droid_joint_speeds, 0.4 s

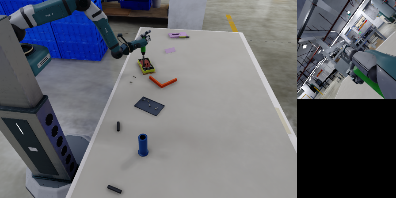R joints 52 71 89 -78 90, 529 -544 996, 96 -25 12, -26 -96 8, 0, tips 67 94 79, 22 43 77, 5 42 75. Torso joints 710. Base. Camera -722 -729 1551, 74 10 -66, 13 -99 0

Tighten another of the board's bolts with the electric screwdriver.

[0.00, 0.05, -0.04, 0.00, 0.00, 1.00, 0.000, 0.000, 0.000, 0.000, 0.000, 0.000, 0.000, 0.000, 0.000, 0.000, 0.000, 0.000, 0.000]
